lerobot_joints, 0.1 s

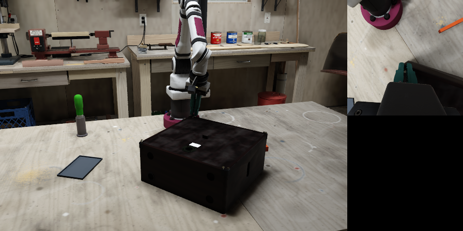R joints 5 18 118 -21 74 -166, 258 -24 156, -32 2 -95, 61 77 -19, 6. Camera 1333 -389 553, -91 24 -34, 26 97 0
{"j1.pos": 4.9, "j2.pos": 17.9, "j3.pos": 118.0, "j4.pos": -21.1, "j5.pos": 74.2, "j6.pos": -165.6, "grip.pos": 7}

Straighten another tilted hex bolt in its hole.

{"j1.pos": 4.9, "j2.pos": 17.9, "j3.pos": 117.9, "j4.pos": -21.1, "j5.pos": 74.2, "j6.pos": -165.6, "grip.pos": 7}
